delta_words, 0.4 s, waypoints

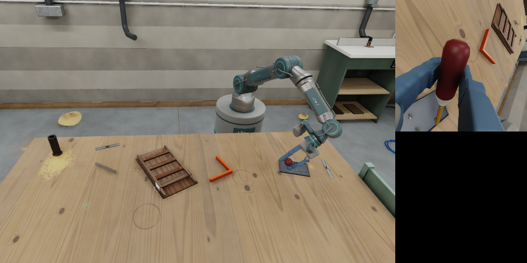R 426 775 914, -70 72 -2, -55 -52 66, 32. Base. Camera 1654, 2 56 82, 100 -3 0

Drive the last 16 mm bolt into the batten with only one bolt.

R right 14 down 39 near 32 tipaway 8 ccw 17 tipright 15 close 10 B500500500
